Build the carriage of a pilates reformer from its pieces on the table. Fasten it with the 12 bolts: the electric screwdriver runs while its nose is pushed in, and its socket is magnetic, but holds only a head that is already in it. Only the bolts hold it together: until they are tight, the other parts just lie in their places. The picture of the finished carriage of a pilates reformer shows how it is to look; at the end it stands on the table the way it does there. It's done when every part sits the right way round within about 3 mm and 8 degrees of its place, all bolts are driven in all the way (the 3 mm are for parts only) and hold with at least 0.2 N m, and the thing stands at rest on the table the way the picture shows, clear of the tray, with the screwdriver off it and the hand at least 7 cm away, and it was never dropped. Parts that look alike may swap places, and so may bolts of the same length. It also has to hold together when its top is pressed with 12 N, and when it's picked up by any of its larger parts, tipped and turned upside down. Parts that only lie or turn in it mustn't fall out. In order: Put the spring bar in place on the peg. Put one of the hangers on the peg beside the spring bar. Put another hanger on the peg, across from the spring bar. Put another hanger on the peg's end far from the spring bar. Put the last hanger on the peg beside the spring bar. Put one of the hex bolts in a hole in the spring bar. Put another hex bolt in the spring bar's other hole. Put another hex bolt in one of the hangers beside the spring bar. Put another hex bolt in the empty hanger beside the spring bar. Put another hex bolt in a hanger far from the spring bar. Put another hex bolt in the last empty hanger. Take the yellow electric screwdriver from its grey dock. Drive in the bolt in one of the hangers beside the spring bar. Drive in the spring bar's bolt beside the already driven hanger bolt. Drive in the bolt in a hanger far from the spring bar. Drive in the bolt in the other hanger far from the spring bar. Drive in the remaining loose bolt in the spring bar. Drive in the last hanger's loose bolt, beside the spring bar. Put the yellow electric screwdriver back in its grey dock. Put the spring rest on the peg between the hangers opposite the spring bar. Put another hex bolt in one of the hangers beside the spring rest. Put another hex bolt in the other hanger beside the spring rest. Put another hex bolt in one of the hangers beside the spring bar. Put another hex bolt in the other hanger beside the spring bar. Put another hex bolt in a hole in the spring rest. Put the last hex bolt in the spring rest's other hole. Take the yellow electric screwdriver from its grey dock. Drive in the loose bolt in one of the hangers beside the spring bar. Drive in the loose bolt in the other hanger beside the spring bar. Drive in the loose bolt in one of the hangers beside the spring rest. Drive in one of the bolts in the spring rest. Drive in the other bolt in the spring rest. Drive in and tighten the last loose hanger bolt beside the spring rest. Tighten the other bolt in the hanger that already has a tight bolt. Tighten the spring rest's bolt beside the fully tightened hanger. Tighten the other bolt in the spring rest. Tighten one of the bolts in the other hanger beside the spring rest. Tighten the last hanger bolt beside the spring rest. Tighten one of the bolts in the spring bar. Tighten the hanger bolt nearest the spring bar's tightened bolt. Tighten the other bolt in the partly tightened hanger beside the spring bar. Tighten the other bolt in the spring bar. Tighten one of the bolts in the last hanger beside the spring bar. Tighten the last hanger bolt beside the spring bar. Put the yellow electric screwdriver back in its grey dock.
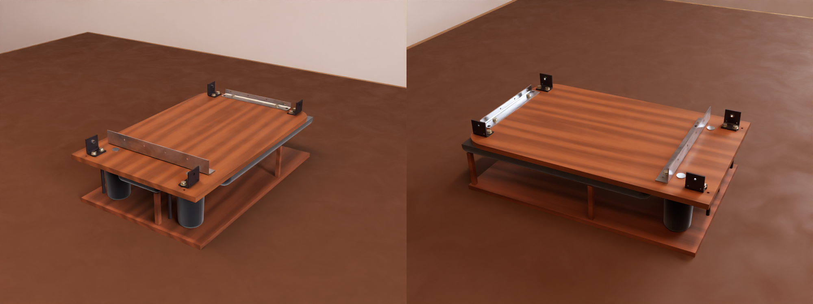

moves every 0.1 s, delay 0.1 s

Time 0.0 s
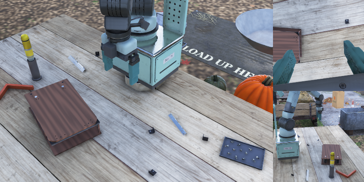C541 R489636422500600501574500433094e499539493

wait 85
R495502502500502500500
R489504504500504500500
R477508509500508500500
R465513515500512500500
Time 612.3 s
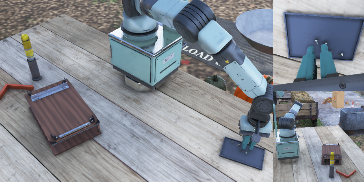C541 R600713414499600499402499518013e544605448

hold
hold
R500501500
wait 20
R500500498
R499502495
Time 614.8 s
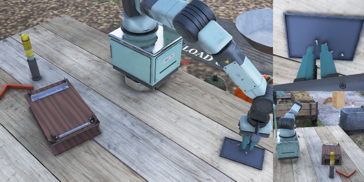C541 R600713414499600499402499518013e544606447

R498505491
R498507487
R498508486
R498509489
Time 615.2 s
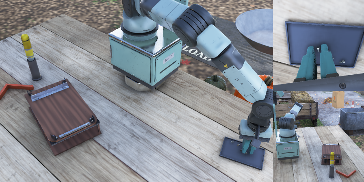C541 R599715410499600500402499519013e544609447

R498509492500499500500
R500507497
R500504499500500499487
hold
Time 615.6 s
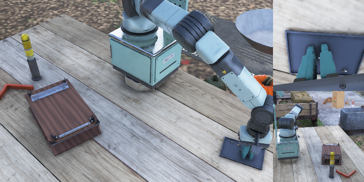C541 R599719407499600500402500518013e544613446

R500501500500500500500
hold
hold
hold
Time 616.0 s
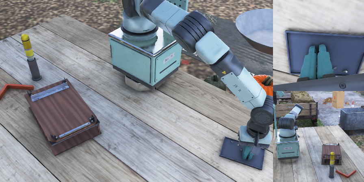C541 R599719407500600500402500518006e544614446

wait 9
R500498500
R499494500
R494488499500505500500
R486484499500511500500
R473484498500521500500
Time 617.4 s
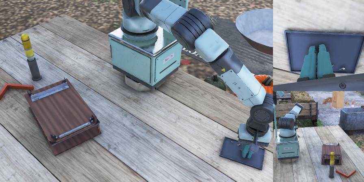C541 R597716407500600500402500522006e543611446

R460486498500530500500
R452488498501536500500
R448489500501540500500
R447489501501541500500
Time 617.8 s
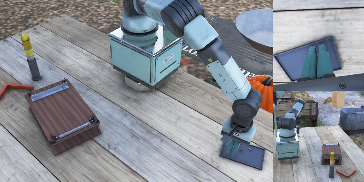C541 R581710406500600500421500561006e535599445

R448488503500540500500
R448488504500540501500
R448490507501540501500e484472510
R448492509501541500500
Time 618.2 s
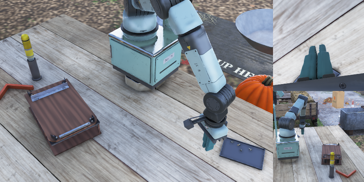C541 R560706408500600500467500594006e525586447

R448493511500541500500
R449493512500540500500
R450492514500541500500
R450492515501541500500
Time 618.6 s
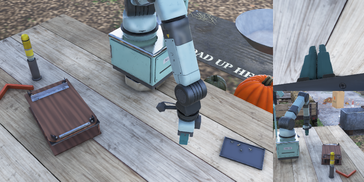C541 R539702412500600500525500597006e518576451

R451493516501540501500
R451494517501540501500
R450493520500541500500
R453494520500540500500
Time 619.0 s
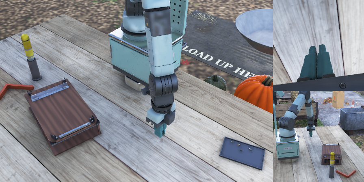C541 R518700419500600501574500567006e511569455

R453495521500541500500
R455497522500540500500
R453498524500539500500
R453497523501539501500
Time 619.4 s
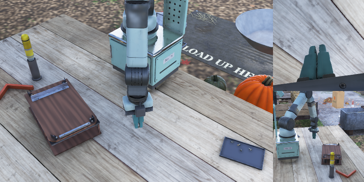C541 R499698428500600500599500516006e502564459

R452496523501540500500
R453497523500540500500
R453499525500540500500
R454500525500540500500
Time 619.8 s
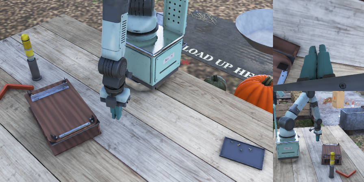C541 R479696437500600501591500459006e492561462

R455501526500540500500
R455501527500540501500
R455501528501539501500
R462503525500533500500
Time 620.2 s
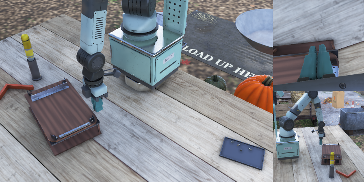C541 R461697448500600501554500416006e480560467

R470507520500527500500
R482509514500518500500
R492509506500508500500
R498507502
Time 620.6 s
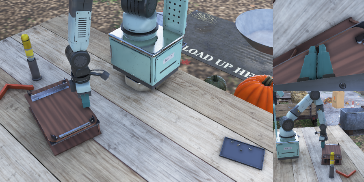C541 R450699456501600501523500403006e470562469

R500504500500500500515
R500501500500500500508
hold
hold
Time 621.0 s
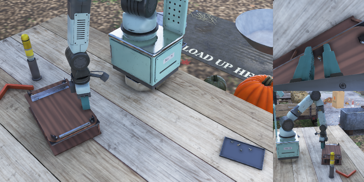C541 R450701456501600501522500403021e468564469

hold
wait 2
R497500500
R494499499
R490498498
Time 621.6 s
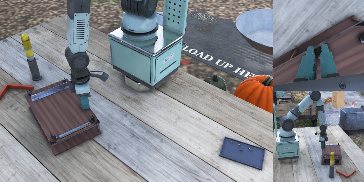C541 R449701456501600500523500403014e468564469

R488497497
R488498497
R490498497
R494499498
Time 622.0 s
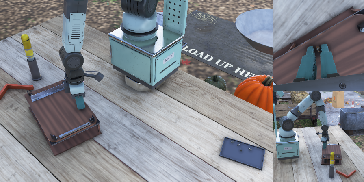C541 R445700455501600501523500403014e467564469

hold
R500500500
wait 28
R500500500500500501500
R500500500499500504500
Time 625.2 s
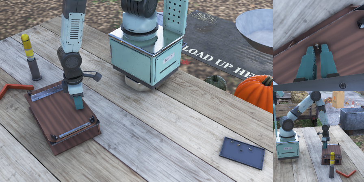C541 R443700454501600501523500403014e467564469

R501500500498500509500
R501499500496500515500
R501498500495500521500
R501498501494500525500
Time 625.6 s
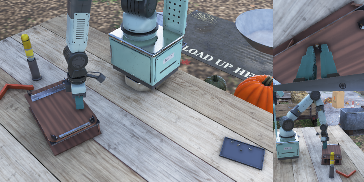C541 R444700454489599498523500403014e471563468

R501498501494500527500e527508480
R501498501494500527500
R501497500494500527500
R501497500494500527500
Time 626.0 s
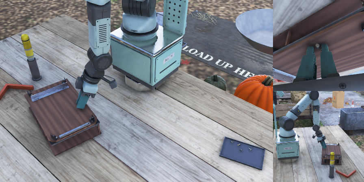C541 R444699454455589490523500403014e481566461

R501497500494500526500
R502498500494500526500
R502499500494500526500
R502499500495500524500
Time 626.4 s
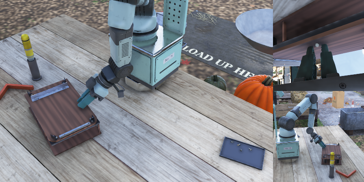C541 R444698454426565483522500403014e495580448

R502499500495500521500
R502499500496500517500
R502500501497500514500
R501501500497500512500
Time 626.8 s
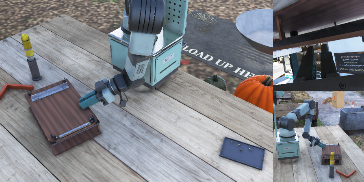C541 R445697455410539479523500403014e509598440

R501502500497500510500
R501501500499500507500
R501501500500500504500
hold
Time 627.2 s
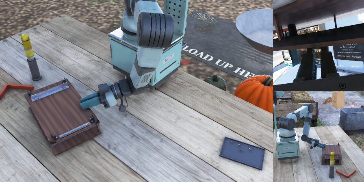C541 R445697455406526478523500403014e515608438

R500500500
hold
hold
hold
hold
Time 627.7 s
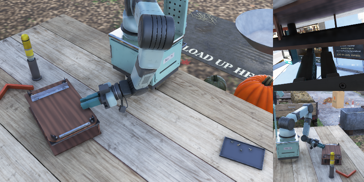C541 R446697455406525478523500403014e515609438

hold
hold
hold
hold
R500500500499500500486
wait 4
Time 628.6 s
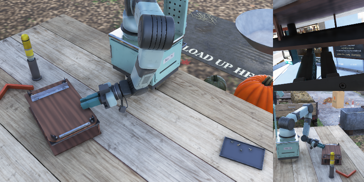C541 R446697455406524478523499403008e515609438

hold
R499499500501500499500
R499498501501500498500
R499496500502500493500
